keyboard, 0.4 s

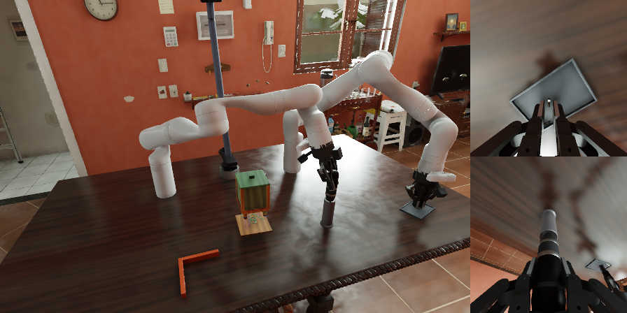R 314 476 757, 30 93 -20, 56 0 83, 36. L 701 637 829, 0 100 -1, -100 0 3, 12. Camera 665, -2 43 90, 100 5 0

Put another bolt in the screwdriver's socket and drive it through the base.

R> x36 L> x4
